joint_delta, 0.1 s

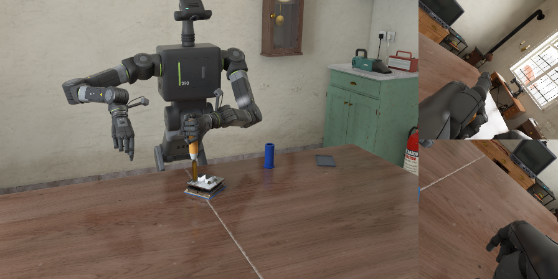R joints 54 71 -51 108 59 -63 35, 500 -368 152, 0 1 -100, 100 2 0, 30, tips 16 16 124, 15 78 125, 6 44 74, -10 40 66, -22 39 59. L joints 49 -1 -43 73 82 -30 41, 550 -205 262, -23 -97 -3, -97 23 1, 0, tips 54 -100 78, 22 -35 71, 5 -31 65, -11 -32 69, -30 -50 78. Torso joints 277. Base. Camera 1864 -494 671, -90 29 -33, 31 95 -2

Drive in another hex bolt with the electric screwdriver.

R500500500500500500500501t500500500i500500500m500500500r500500499l500500500 L497500501498505499492500t501500500i500498495m500497494r500499496l500500499 B500500500
